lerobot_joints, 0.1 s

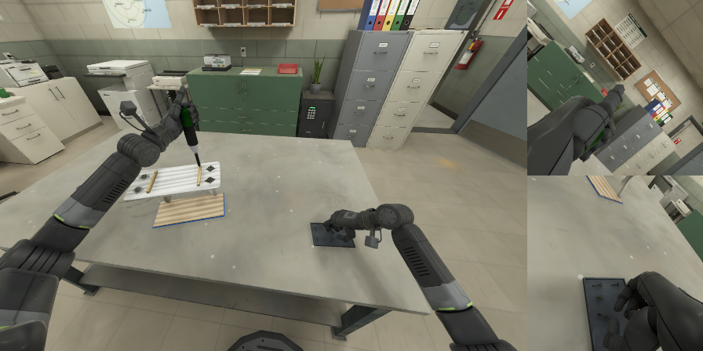R joints 27 32 -20 95 62 -76 -34, 478 -201 785, -2 3 -100, 56 83 1, 3, tips 18 34 106, 18 60 107, 7 43 74, -10 40 66, -21 39 60. L joints 47 53 -28 97 50 -16 100, 632 272 1176, 54 -84 7, -83 -55 -14, 0, tips 65 -95 80, 22 -42 78, 5 -40 77, -11 -36 76, -29 -45 76. Torso joints 278. Base. Head 7 38. Camera 102 11 1377, 75 10 -65, 13 -99 -1
{"right_j1.pos": 27.0, "right_j2.pos": 32.4, "right_j3.pos": -20.0, "right_j4.pos": 95.2, "right_j5.pos": 61.5, "right_j6.pos": -76.4, "right_j7.pos": -34.2, "right_grip.pos": 3, "right_thumb_x.pos": 17.6, "right_thumb_y.pos": 33.8, "right_thumb_z.pos": 106.3, "right_index_x.pos": 18.2, "right_index_y.pos": 59.9, "right_index_z.pos": 107.4, "right_middle_x.pos": 6.7, "right_middle_y.pos": 43.1, "right_middle_z.pos": 74.0, "right_ring_x.pos": -9.5, "right_ring_y.pos": 39.8, "right_ring_z.pos": 66.3, "right_little_x.pos": -21.4, "right_little_y.pos": 39.2, "right_little_z.pos": 59.5, "left_j1.pos": 46.9, "left_j2.pos": 52.8, "left_j3.pos": -27.7, "left_j4.pos": 97.2, "left_j5.pos": 49.6, "left_j6.pos": -15.9, "left_j7.pos": 99.9, "left_grip.pos": 0, "left_thumb_x.pos": 65.3, "left_thumb_y.pos": -95.0, "left_thumb_z.pos": 79.7, "left_index_x.pos": 21.8, "left_index_y.pos": -42.3, "left_index_z.pos": 78.0, "left_middle_x.pos": 4.8, "left_middle_y.pos": -39.7, "left_middle_z.pos": 77.5, "left_ring_x.pos": -10.8, "left_ring_y.pos": -35.8, "left_ring_z.pos": 75.5, "left_little_x.pos": -28.6, "left_little_y.pos": -44.9, "left_little_z.pos": 76.5, "t1.pos": 277.9, "forward.pos": 0.0, "left.pos": 0.0, "turn_left.pos": 0.0, "pan.pos": 7.4, "tilt.pos": 37.7}

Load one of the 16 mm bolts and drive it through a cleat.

{"right_j1.pos": 27.1, "right_j2.pos": 32.3, "right_j3.pos": -20.1, "right_j4.pos": 95.1, "right_j5.pos": 61.5, "right_j6.pos": -76.4, "right_j7.pos": -34.2, "right_grip.pos": 3, "right_thumb_x.pos": 17.7, "right_thumb_y.pos": 34.2, "right_thumb_z.pos": 106.8, "right_index_x.pos": 18.2, "right_index_y.pos": 59.9, "right_index_z.pos": 107.5, "right_middle_x.pos": 6.6, "right_middle_y.pos": 43.2, "right_middle_z.pos": 73.7, "right_ring_x.pos": -9.6, "right_ring_y.pos": 40.0, "right_ring_z.pos": 66.0, "right_little_x.pos": -21.3, "right_little_y.pos": 39.3, "right_little_z.pos": 59.2, "left_j1.pos": 45.7, "left_j2.pos": 52.0, "left_j3.pos": -27.1, "left_j4.pos": 96.8, "left_j5.pos": 49.1, "left_j6.pos": -15.2, "left_j7.pos": 100.4, "left_grip.pos": 1, "left_thumb_x.pos": 64.0, "left_thumb_y.pos": -95.7, "left_thumb_z.pos": 79.8, "left_index_x.pos": 22.4, "left_index_y.pos": -42.8, "left_index_z.pos": 73.5, "left_middle_x.pos": 4.9, "left_middle_y.pos": -41.5, "left_middle_z.pos": 72.4, "left_ring_x.pos": -11.0, "left_ring_y.pos": -36.5, "left_ring_z.pos": 71.1, "left_little_x.pos": -28.6, "left_little_y.pos": -44.7, "left_little_z.pos": 75.5, "t1.pos": 277.6, "forward.pos": 0.0, "left.pos": 0.0, "turn_left.pos": 0.0, "pan.pos": 7.4, "tilt.pos": 37.7}
